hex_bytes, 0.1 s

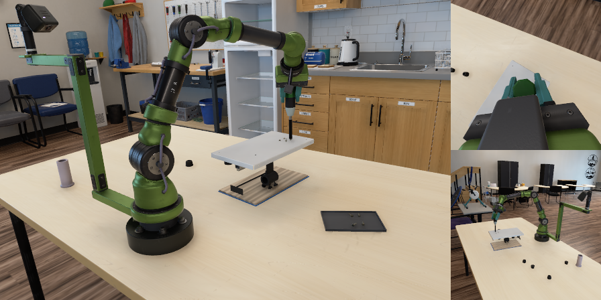R 199 216 1144, 6 78 62, 100 -1 -8, 36. Camera 1258, -2 32 95, 100 6 0

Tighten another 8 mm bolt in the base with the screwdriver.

7F780E80B800800800B90
